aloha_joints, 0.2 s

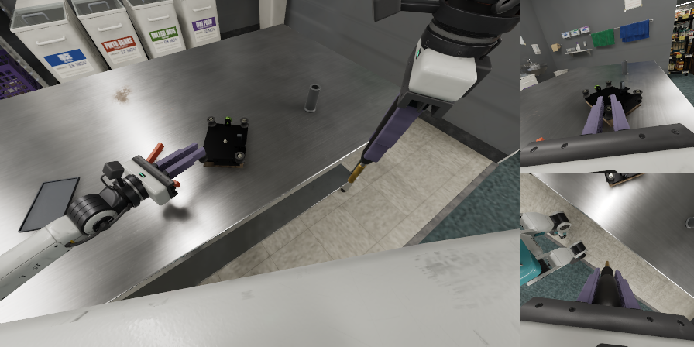R joints 99 63 -73 125 -72 108 13, 340 -260 219, 0 0 -100, 79 -62 0, 34. L joints 17 55 -47 114 -134 5 3, 514 101 77, 69 -70 -19, -72 -70 -1, 18. Torso joints 285. Camera 140 -12 482, 55 -9 -83, -17 -99 0
[0.305, 0.955, -0.813, 1.991, -2.343, 0.086, 0.054, 0.14, 1.724, 1.106, -1.269, 2.183, -1.252, 1.882, 0.235, 0.27, 0.285]

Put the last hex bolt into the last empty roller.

[0.307, 0.973, -0.753, 2.059, -2.341, 0.160, 0.091, 0.14, 1.727, 1.105, -1.267, 2.182, -1.249, 1.885, 0.236, 0.19, 0.285]
